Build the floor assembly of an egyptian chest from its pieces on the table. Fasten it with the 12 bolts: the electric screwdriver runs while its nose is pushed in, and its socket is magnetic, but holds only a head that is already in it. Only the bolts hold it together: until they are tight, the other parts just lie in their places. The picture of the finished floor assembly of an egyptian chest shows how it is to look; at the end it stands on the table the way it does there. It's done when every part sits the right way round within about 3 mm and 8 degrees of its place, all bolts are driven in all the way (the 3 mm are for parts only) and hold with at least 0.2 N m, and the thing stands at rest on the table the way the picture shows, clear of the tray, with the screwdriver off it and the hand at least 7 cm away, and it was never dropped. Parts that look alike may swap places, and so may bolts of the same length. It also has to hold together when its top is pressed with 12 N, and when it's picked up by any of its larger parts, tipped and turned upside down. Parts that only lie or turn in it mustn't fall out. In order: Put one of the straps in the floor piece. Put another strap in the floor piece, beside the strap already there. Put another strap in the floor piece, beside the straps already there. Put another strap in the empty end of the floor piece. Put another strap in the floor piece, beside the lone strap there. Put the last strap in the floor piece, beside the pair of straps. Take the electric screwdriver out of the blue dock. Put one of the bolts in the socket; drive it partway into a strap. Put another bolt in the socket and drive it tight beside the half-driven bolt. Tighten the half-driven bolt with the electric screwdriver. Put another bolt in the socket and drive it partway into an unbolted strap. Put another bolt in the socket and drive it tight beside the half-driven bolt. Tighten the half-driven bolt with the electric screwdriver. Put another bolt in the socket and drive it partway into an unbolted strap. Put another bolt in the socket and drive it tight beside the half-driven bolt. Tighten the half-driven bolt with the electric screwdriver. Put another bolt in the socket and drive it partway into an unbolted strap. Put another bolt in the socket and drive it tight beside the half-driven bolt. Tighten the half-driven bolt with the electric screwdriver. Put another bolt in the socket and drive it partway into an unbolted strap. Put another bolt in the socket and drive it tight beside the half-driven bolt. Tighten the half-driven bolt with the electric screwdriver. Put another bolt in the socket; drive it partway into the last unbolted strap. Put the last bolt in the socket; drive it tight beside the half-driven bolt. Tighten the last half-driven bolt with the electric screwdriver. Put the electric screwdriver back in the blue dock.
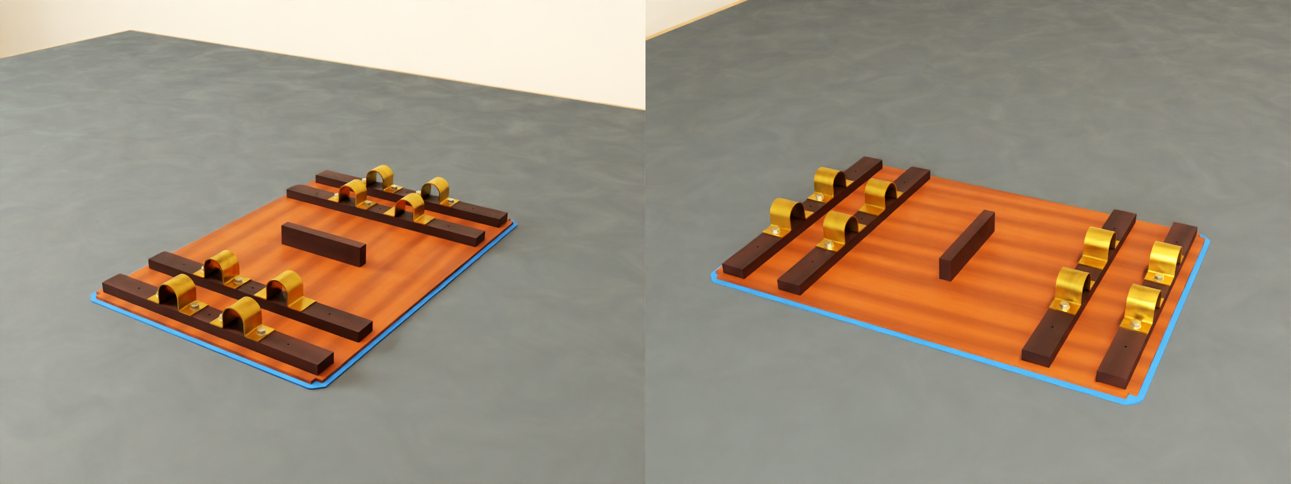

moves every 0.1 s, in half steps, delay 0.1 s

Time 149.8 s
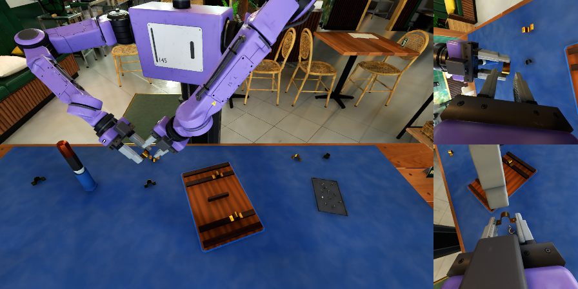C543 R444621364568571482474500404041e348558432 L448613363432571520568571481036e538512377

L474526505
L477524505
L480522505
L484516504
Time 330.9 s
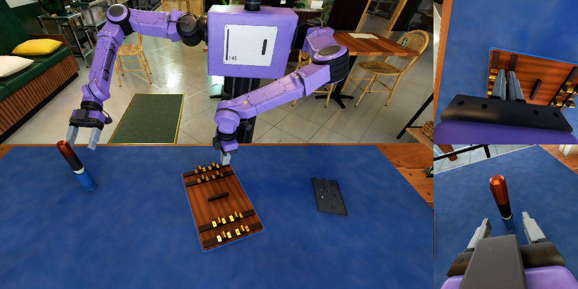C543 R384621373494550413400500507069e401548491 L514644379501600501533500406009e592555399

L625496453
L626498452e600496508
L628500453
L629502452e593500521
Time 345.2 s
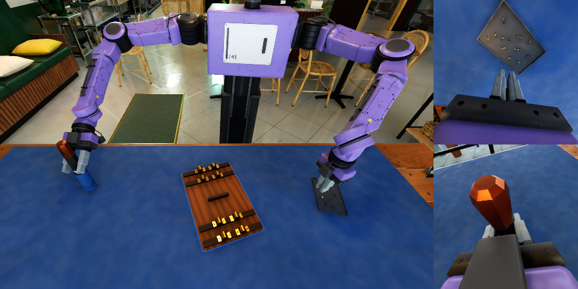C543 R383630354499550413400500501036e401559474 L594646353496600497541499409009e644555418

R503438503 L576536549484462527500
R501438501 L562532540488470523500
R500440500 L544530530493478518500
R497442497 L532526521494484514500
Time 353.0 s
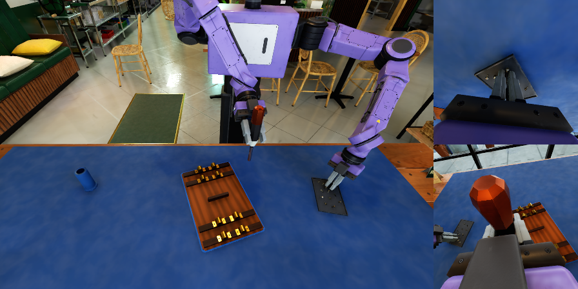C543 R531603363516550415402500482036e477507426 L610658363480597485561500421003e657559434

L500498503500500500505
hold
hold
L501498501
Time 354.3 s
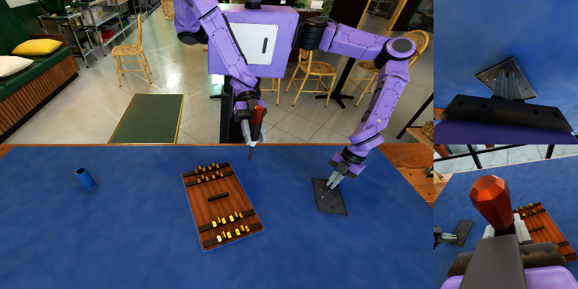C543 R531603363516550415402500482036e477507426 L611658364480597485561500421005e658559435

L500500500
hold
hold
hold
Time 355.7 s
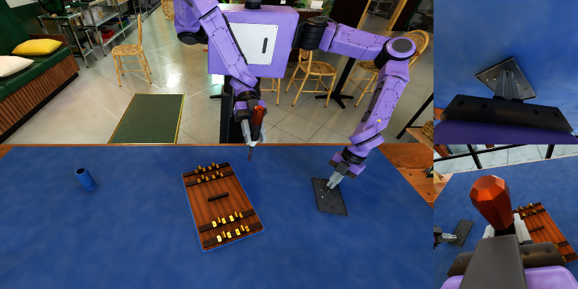C543 R531603363516550415402500482036e477507426 L611658364480597485561500421002e658559435

L499486501
L500480500500500500509
L500482500
L500490503500500500509
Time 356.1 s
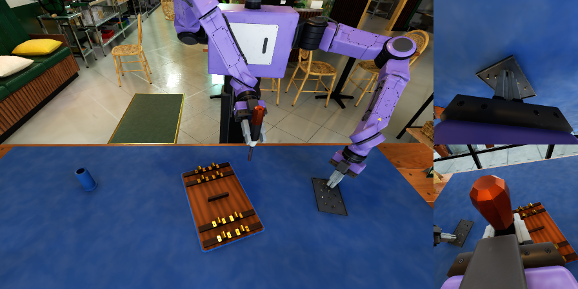C543 R531603363516550415402500482036e477507426 L611656364480597485561500421003e658558435

hold
hold
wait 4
L500498500
L500488500
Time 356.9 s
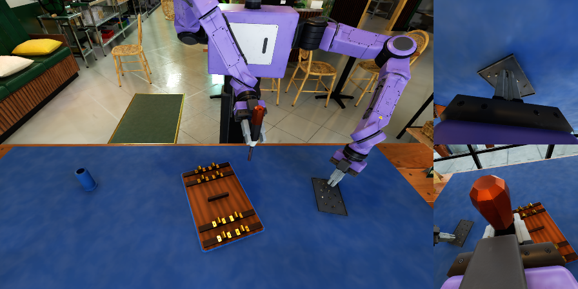C543 R531603363516550415402500482036e477507426 L611655364480597485561500421003e658558436

L500472500
L492460500501492507500
L480458503503480514500
L465468504508464526500
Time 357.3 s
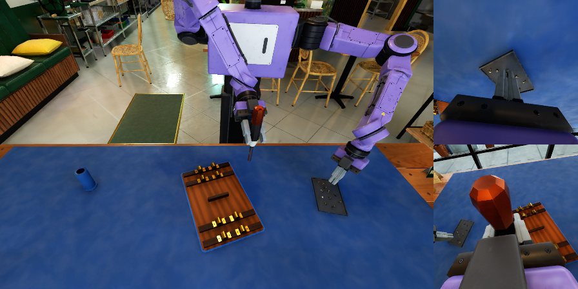C543 R531603363516550415402500482036e477507426 L609650364478596484564502423003e660556438

L452480505514452534500
L442490507519444543500
L441494508522440545500
L439494509525440548500
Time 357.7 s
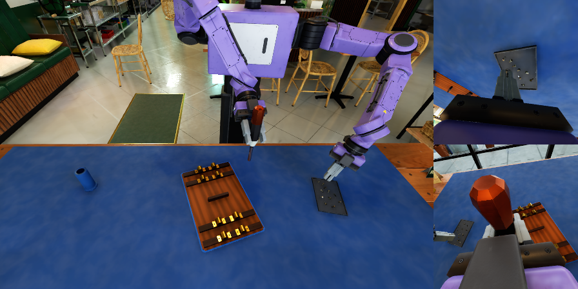C543 R531603363516550415402500482036e477507426 L601647365462591484581525448003e660556438

L439494509528442548500
L441492508532444547500
L441492508535446547500
L441492508538448547500
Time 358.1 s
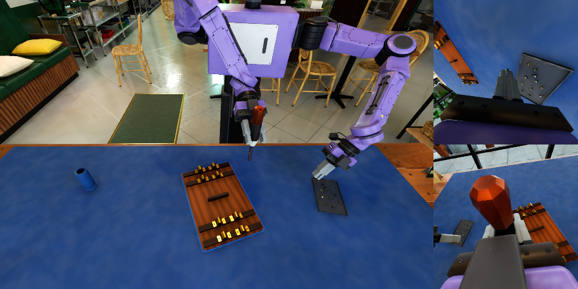C543 R531603363516550415402500482036e477507426 L591646366443581484582554483003e660558438

L441494508541450547500e496524499
L441494508542452548500
L442492507545454548500
L442492507546458547500
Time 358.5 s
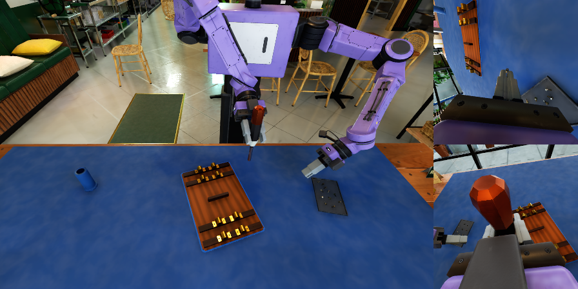C543 R531603363516550415402500482036e477507426 L581645367427567483563575521003e659562437

L442488507549460547500
L442488507552464547500
L442488507555466547500
L443490508556470549500
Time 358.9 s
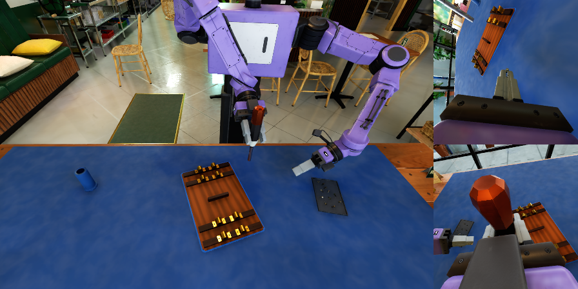C543 R531603363516550415402500482036e477507426 L572644368416552483537577552003e657565436

L445490507558472547500
L445490507558474547500
L445490507559478546500
L443488508562482546500
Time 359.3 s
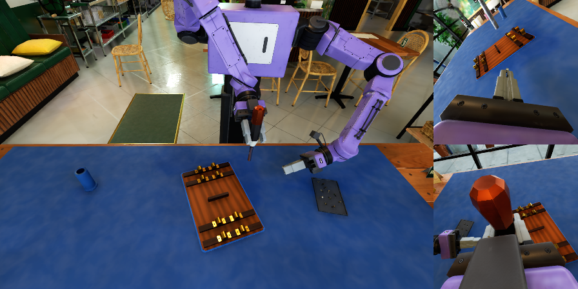C543 R531603363516550415402500482036e477507426 L561642369406530483503557582003e653573433

L443490508563486547500
L443490508560490544500
L443490505555492541500
L442490504548494534500e468542487
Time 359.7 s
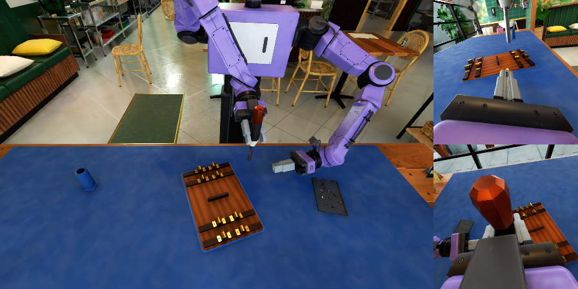C543 R531603363516550415402500482036e477507426 L551641370402510484486522596003e648579429

L438492502538498527500
L434492498527498519500
L429494494517500511500
L429494491
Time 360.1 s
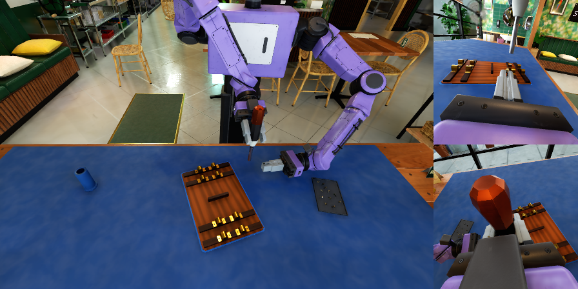C543 R531603363516550415402500482036e477507426 L540639370401500483483502599003e641585426

L432494491503500503500
L444494491
L458496494
L475498497
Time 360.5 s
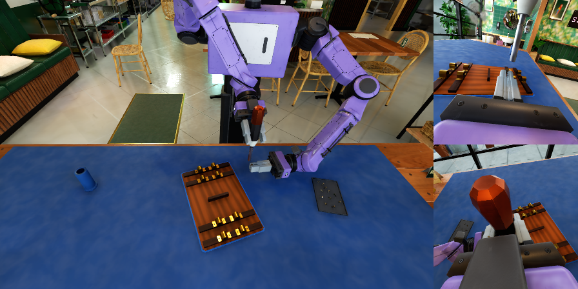C543 R531603363516550415402500482036e477507426 L530639368401499484484500599003e636588423

L487498498
hold
hold
hold
hold
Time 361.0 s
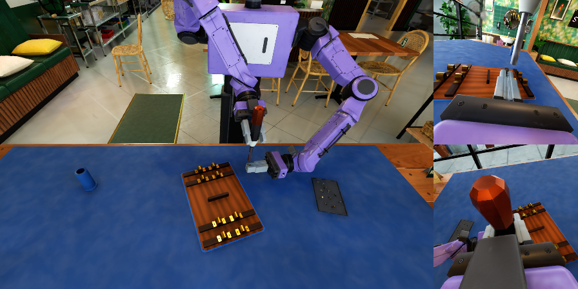C543 R531603363516550415402500482036e477507426 L528639368401499483483500599003e635588422

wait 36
L501496504
L501492507
L501488507
L501486504
L500488503
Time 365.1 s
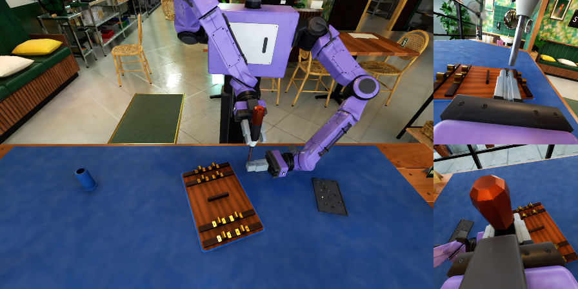C543 R531603363516550415402500482036e477507426 L529637369401499483483500599003e636587423

L500490500
L500492500
L500492500
L501492501
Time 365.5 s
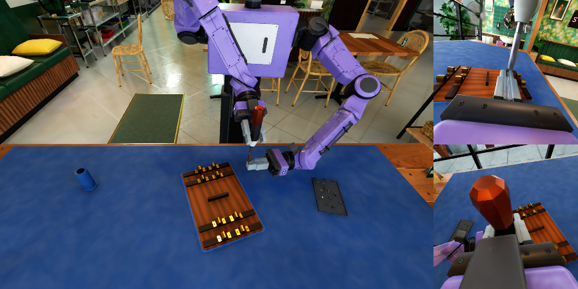C543 R531603363516550415402500482036e477507426 L529635369401499483483500599003e637586423

L503492503
L503492503
L504492501500500500509
hold
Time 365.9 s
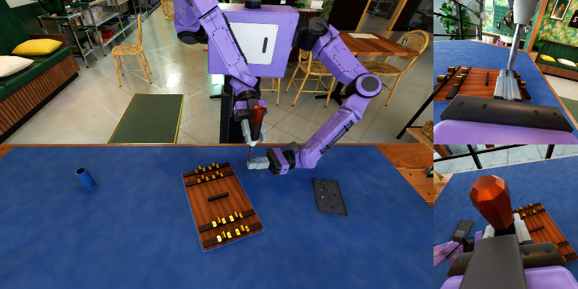C543 R531603363516549415402500482036e477507426 L529635369401499483483500599003e638586423

L504496501
hold
hold
L501498501
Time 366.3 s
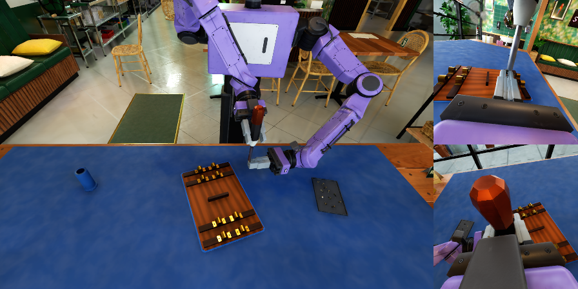C543 R531603363516550415402500482036e477507426 L530635369401500483483500599003e638585423

L501502501
L499504504
L496504507
hold
L497502506
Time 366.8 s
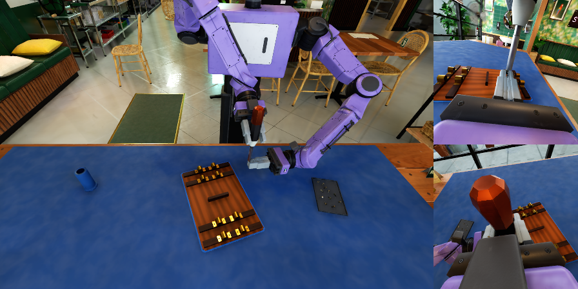C543 R531603363516550415402500482036e477507426 L529635370401499483483500599003e638586423

hold
hold
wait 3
L500498500499500501490
hold
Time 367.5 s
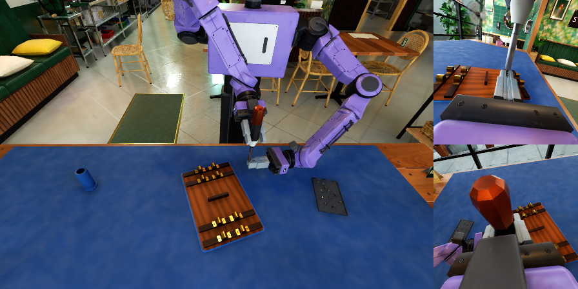C543 R531603363516550415402500482036e477507426 L529635370401499483483500599003e638586423

hold
L499498501
L499496501
L499492501
L500490500
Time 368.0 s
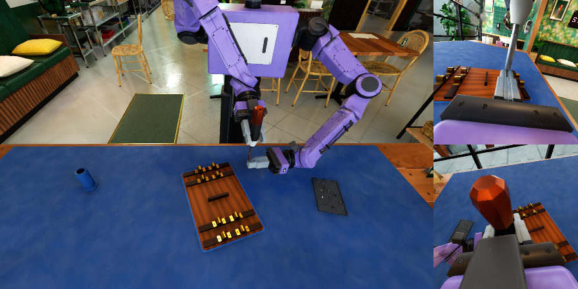C543 R531603363516550415402500482036e477507426 L529635370401499483483500599002e638586423

L500490500
L500488500
L500486500
L499484501
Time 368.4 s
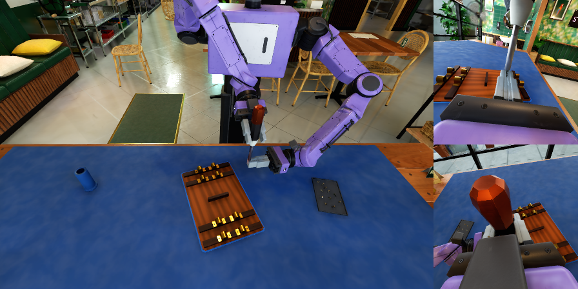C543 R531603363516549414402500482036e477507427 L529634370401499483483500599002e638585423

L499484501
L499486501
hold
hold
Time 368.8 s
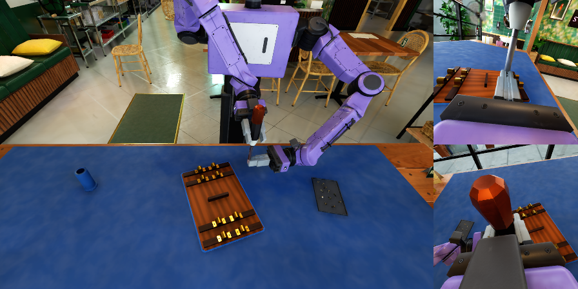C543 R531602363516549415402500482035e477507427 L529633370401500483483500599002e639584423

hold
hold
L500498500
L499506501
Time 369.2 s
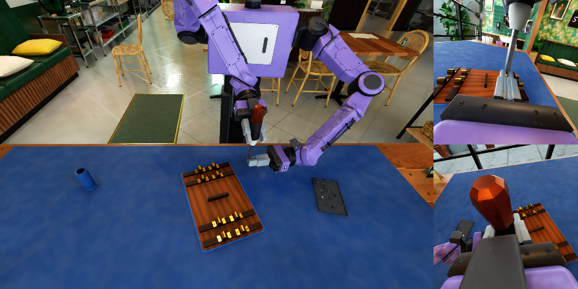C543 R531602363516549415402500482035e477506427 L529632370401500483483500599003e639584423

L500508500
hold
hold
hold
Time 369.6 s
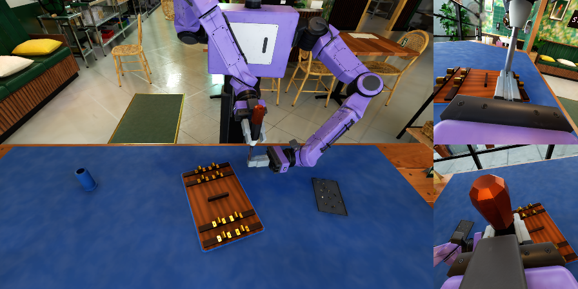C543 R531603363516549414402500482035e477507426 L529634370401499483483501599001e638585423

hold
hold
hold
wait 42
L499498501500500500515
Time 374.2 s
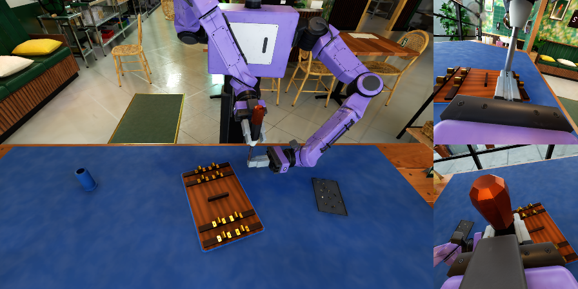C543 R531603363516549414402500482035e477507426 L529634370401499483483501599001e638585423

L499498501500500500509
hold
hold
L501498501
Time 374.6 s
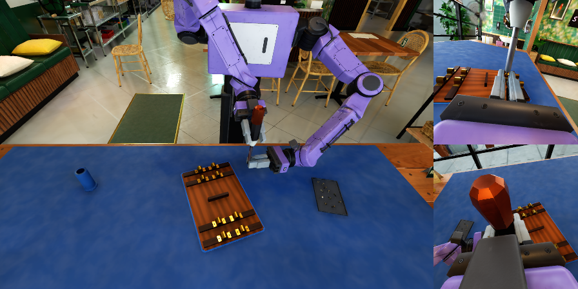C543 R531603363516550415402500482035e477507426 L529634370401499483483501599010e638585423

L504502501
L507504501
R500496500 L513508502
R500494500 L521512504
R500490494 L535512507
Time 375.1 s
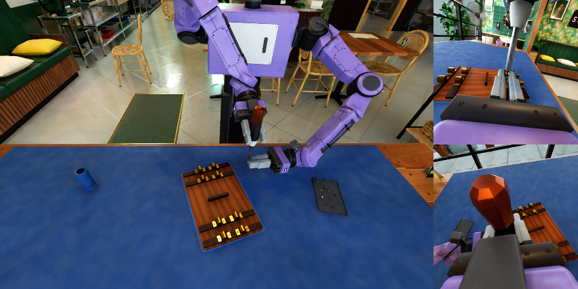C543 R531603363516550415402500482035e477507426 L531635370401499483483501599010e639585424

R497492489 L549510510
R489496466500496500500 L552508505501500499500
R479506445500494500500 L545508498501500493500
R470516418500492500500 L520510480503500483500
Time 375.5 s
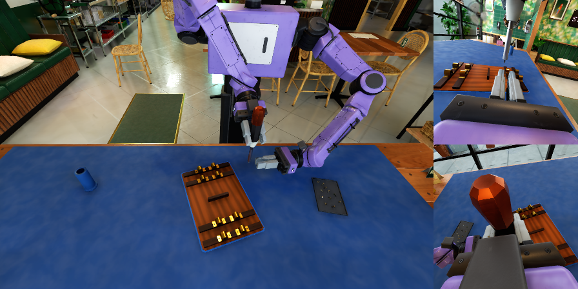C543 R530603358517550415402500480035e475508425 L539636371401500483483500599010e643583426

R463524399500490500500 L492514463504500476500
R457528388500490500500 L465518445506500466500
R454532382500488500500 L445522433506500460500e448470439
R454530382500488500500 L436524426506500458500
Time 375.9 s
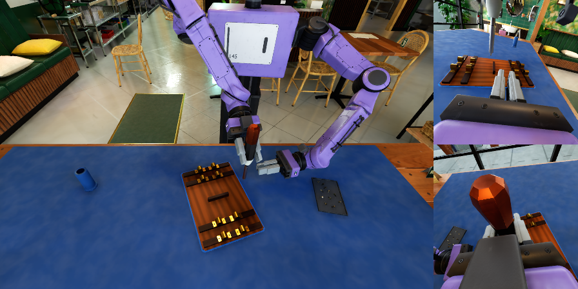C543 R524608340522550416403500475035e469516420 L536640364403518484484500599010e639578420

R459530384499488499500 L433526426506500458497
R459530384499490499500 L440526433506500460500
R461532389499490499500 L448528444505498468500
R464536404500492500500 L458534460502498476500
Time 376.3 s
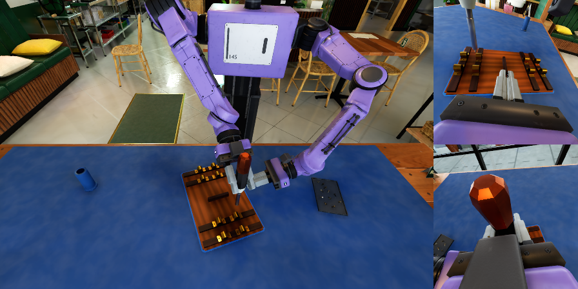C543 R518613322527550417405500469035e465526416 L526644353408537485484500599005e628573410

R472538426500492500500 L463538474502498484500
R482540453 L470538487501500490500
R490540476 L477536494
R497534491 L484532498
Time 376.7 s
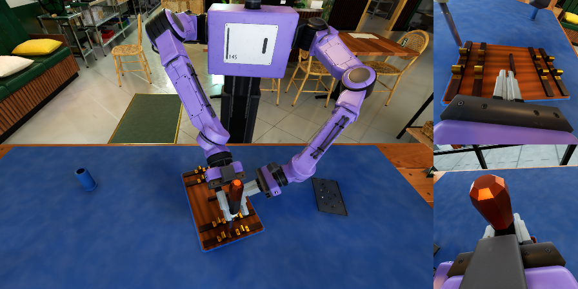C543 R514621309530550419406500465035e463541412 L520651348412546486484500599005e614573405

R500526500 L490524501
R501514501 L494514500
hold
R500500503
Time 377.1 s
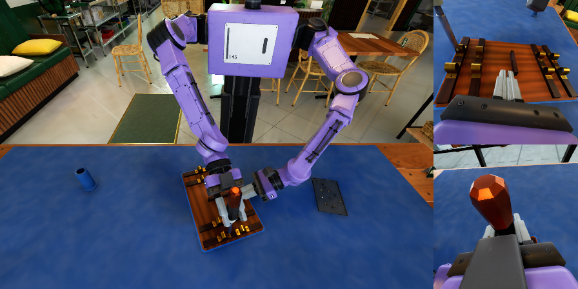C543 R514625309530550419406500465035e463545411 L518655348413546486484500599005e612576405

hold
hold
hold
hold
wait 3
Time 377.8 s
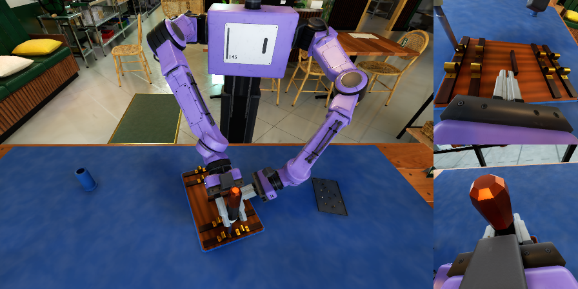C543 R514625309530550419406500465035e463545411 L518655348413546485484500599005e612576405

hold
hold
hold
hold
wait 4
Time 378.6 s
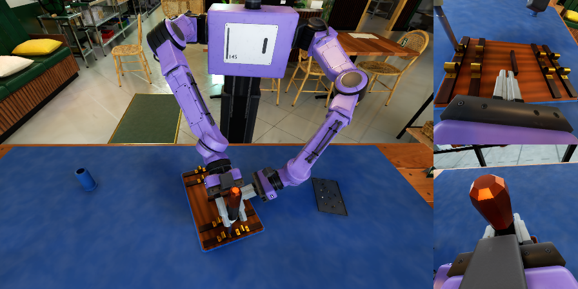C543 R514625309530550419406500465035e463545411 L518655348413546485484500599005e612576405

hold
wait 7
R500500503499500499500
R500502503
R501506504497500497500
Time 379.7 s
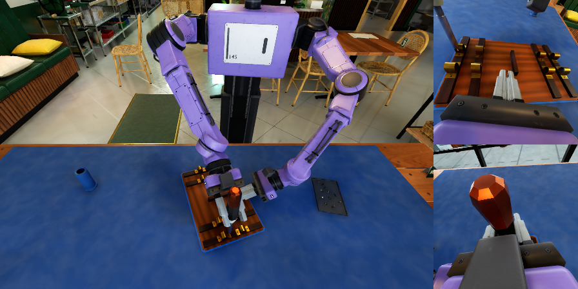C543 R514625309530549419406500465035e463546411 L518655348413546485484500599005e612576405

R500508503
R500508503e492518500
R500508503
R501506501
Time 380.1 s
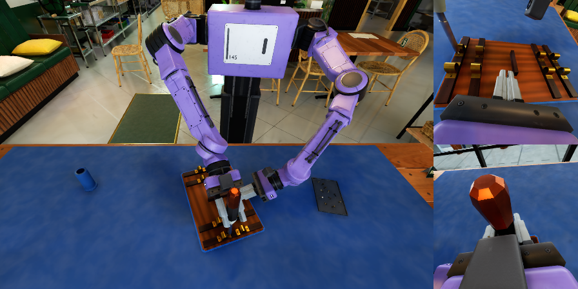C543 R514627310531548418406501465035e461548411 L518655348413546485483500599005e613576405

R500502500
R500502500
R501504501
hold
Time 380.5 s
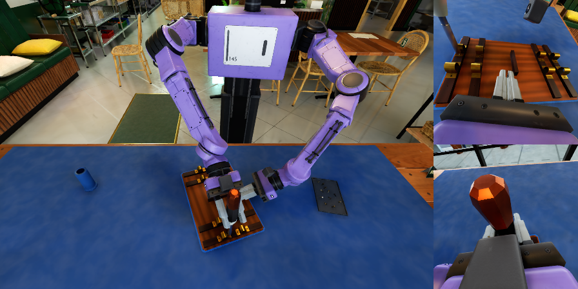C543 R514628310531548418406501465035e461549411 L519655348413546485483500599005e613576405

R501502501
hold
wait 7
R499502501
R499500501
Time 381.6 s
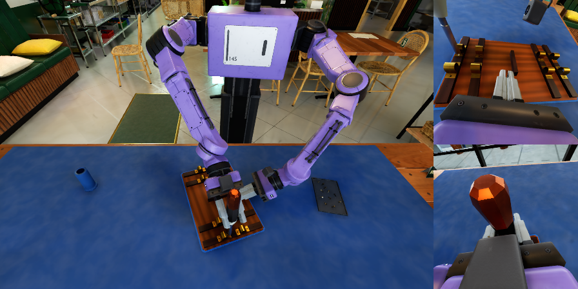C543 R514628310531548418406501465035e461550411 L518654348413546485484500599005e613576405

hold
R497500503
hold
hold
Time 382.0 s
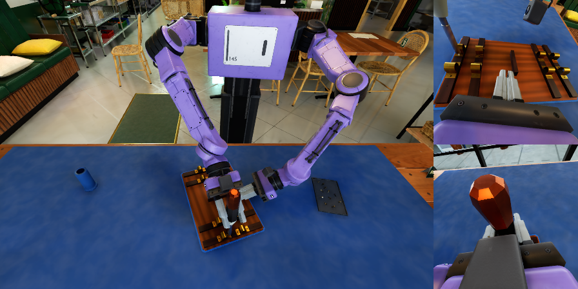C543 R514628310531548418406501465035e461549411 L519655348413546485484500599005e613576405

R496500501
hold
hold
hold
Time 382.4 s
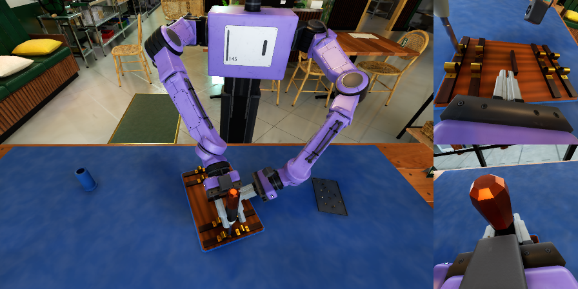C543 R514628310531548418406501465035e460550412 L519654348413546485484500599005e613576405

hold
hold
hold
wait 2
R500500500
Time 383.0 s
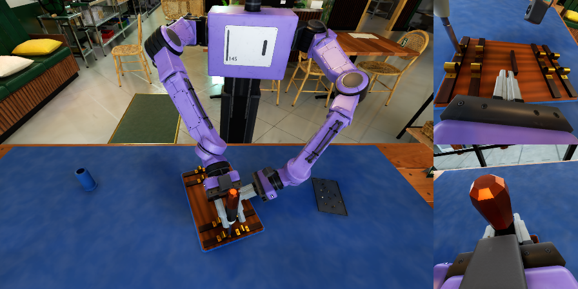C543 R513628310531548418406501465035e460549412 L519655348413546485484500599005e613576405

R501500499
R503502497
hold
R501500496
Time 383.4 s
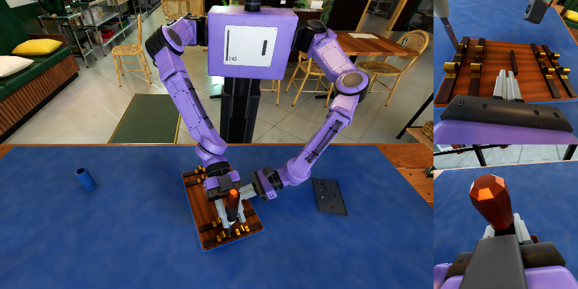C543 R514628310531549418406501465035e461549411 L518654348413546485484500599005e613576405

R501502493
hold
hold
hold
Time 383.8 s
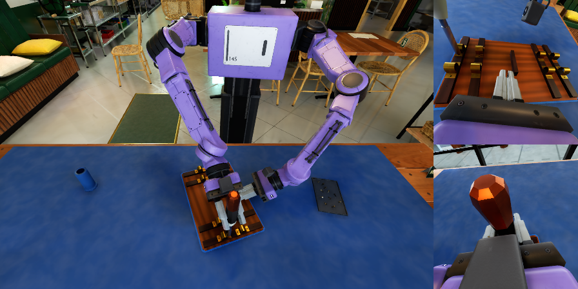C543 R514629309531549418406501465035e462550411 L518655348413546486484500599005e613576405

hold
hold
R500496500
hold
